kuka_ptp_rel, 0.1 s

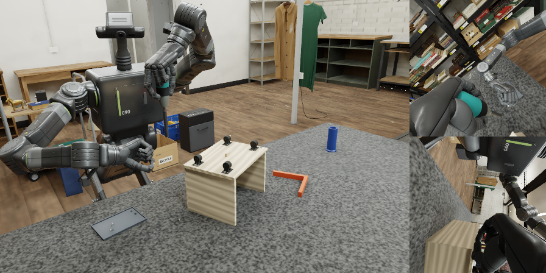R joints 65 48 -52 88 -45 73 46, 513 -123 173, 44 74 -51, -80 58 15, 0, tips 18 40 106, 19 52 108, 7 44 66, -10 42 59, -21 41 54. L joints 121 -3 -77 38 121 -88 -40, 540 -93 403, 1 1 -100, -2 100 1, 29, tips 14 -20 124, 24 -63 125, 6 -64 125, -10 -43 56, -22 -42 51. Torso joints 214. Base. Camera 1336 -492 600, -77 53 -35, 57 82 -4

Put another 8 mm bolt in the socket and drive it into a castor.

R: PTP_REL {A1 -0.31, A2 -2.43, A3 1.48, A4 -2.18, A5 1.29, A6 2.08, A7 -5.65}
R: GRIP(0.1)
L: PTP_REL {A1 -0.80, A2 0.25, A3 0.49, A4 1.24, A5 0.32, A6 0.14, A7 -1.03}
L: GRIP(14.2)
